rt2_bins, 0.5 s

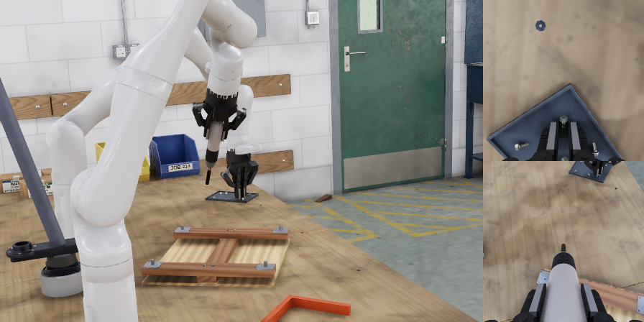R 409 107 302, 0 57 -82, 95 -25 -18, 32. L 599 507 29, 0 3 -100, -98 -20 0, 9. Camera -75 -1509 584, 31 93 -21, 94 -33 -5

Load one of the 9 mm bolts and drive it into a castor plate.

0 128 128 128 128 128 128 255 128 128 127 128 128 128 255
